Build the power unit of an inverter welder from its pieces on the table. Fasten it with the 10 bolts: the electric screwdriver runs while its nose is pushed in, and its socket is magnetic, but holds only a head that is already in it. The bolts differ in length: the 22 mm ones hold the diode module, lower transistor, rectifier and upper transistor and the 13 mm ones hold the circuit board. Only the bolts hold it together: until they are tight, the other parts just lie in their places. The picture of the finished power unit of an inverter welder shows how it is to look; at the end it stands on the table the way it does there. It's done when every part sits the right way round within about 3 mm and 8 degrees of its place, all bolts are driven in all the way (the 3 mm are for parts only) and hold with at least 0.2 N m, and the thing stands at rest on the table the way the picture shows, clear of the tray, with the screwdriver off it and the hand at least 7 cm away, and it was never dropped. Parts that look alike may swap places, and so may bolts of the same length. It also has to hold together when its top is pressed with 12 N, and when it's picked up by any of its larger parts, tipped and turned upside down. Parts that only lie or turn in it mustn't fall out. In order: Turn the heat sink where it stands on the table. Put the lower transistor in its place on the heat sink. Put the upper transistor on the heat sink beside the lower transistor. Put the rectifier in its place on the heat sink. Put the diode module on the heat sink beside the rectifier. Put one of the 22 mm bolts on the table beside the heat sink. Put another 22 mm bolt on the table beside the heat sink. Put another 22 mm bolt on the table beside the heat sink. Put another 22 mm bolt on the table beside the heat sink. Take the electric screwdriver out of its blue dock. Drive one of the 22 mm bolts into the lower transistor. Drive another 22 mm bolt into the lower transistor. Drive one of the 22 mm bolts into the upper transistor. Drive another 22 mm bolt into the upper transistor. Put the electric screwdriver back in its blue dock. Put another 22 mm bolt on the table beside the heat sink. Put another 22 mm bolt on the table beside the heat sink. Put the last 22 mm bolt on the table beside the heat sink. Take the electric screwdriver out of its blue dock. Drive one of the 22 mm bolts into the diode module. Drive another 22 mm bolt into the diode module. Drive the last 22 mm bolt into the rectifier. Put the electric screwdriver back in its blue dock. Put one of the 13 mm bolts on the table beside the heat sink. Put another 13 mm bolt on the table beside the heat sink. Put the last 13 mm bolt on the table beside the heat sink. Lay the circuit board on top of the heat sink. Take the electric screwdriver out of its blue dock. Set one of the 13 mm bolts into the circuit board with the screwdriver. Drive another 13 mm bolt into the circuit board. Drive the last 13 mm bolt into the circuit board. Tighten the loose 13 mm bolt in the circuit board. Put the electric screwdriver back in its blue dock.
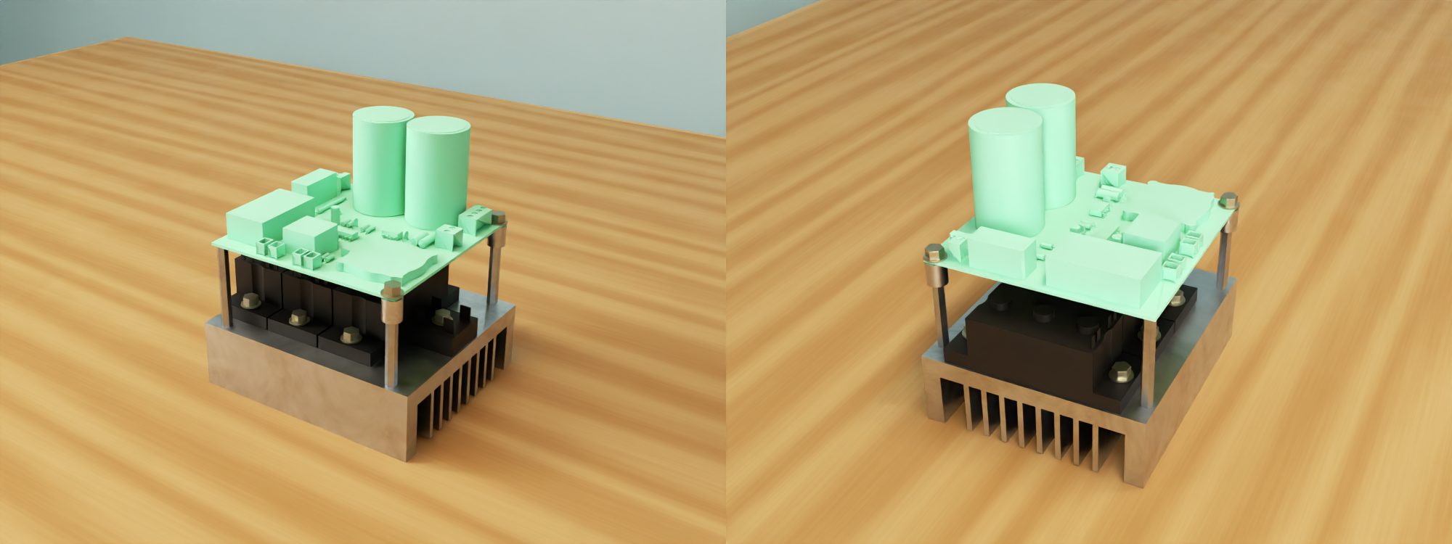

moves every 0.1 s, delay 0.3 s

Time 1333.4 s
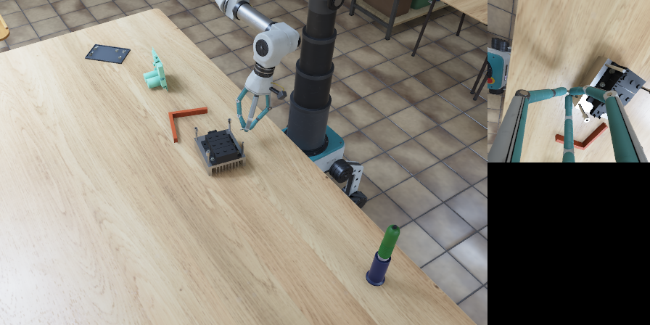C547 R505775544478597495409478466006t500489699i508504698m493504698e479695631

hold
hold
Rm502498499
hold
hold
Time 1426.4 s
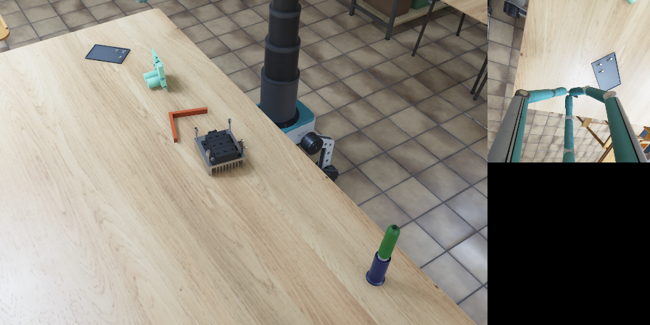C547 R404751698479598495409479466006t500489699i507504698m492505699e444658789

B500519500
B500526500
B500532500
B500536500
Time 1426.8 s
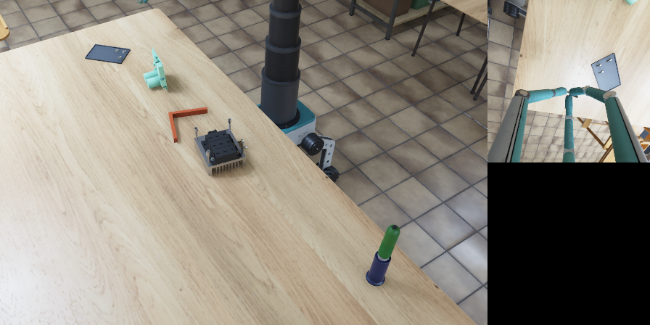C547 R405752697479598495408479466006t500489699i507504698m492505699e445658787

B499540500
B499545500
B500549500
B500554500
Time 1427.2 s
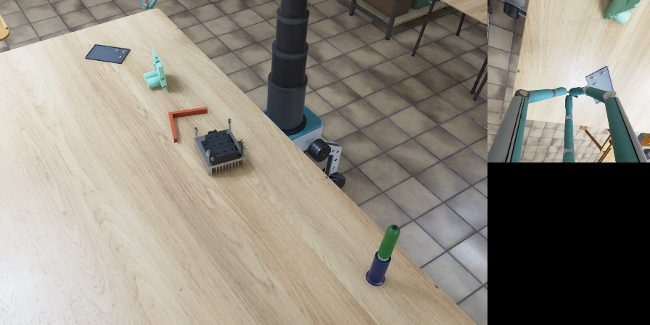C547 R413751685479598495409478466006t500489699i507504698m492505699e452659775

Rm503498498 B499559500
B499563500
B500566501
B500569501
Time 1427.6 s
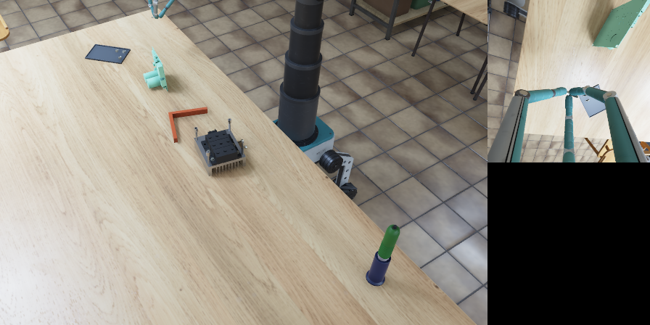C547 R424751668479598495408479466006t500489699i507504698m492505699e464658758

B499570500
B499571500
B500572500
B500573500
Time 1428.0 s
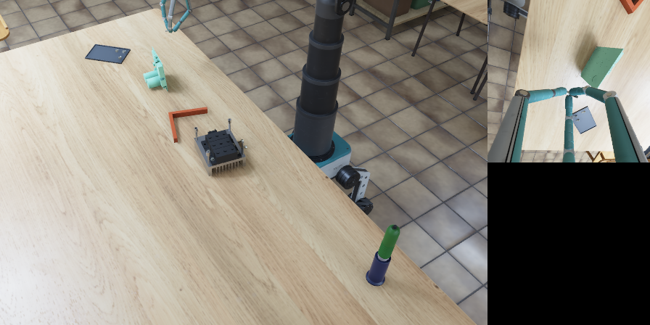C547 R440751643479598495409478466006t500489699i507504698m492505698e480658734

B499573500
B499573500
R503498498500500501500 B500573500
B500573500
